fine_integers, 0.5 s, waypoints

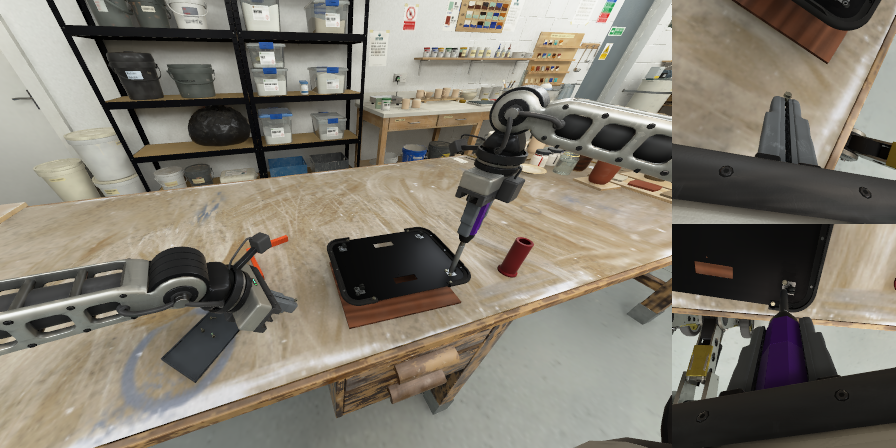R 379 -407 221, 0 0 -100, 26 -96 0, 29. L 415 -39 100, 17 -61 -78, -97 -26 0, 2. Base. Head -20 35. Camera 123 -30 486, 77 -28 -57, -34 -94 0
37907,-40659,22079,-31098,-4151,-67,2863,41458,-3893,9988,20911,-16005,7399,163,0,0,0,-3505,6119

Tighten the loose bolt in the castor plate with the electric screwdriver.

37877,-40657,21033,-31061,-4095,-45,23,41499,-3904,10008,20937,-15973,7381,26,0,-8,-2,-3491,6119
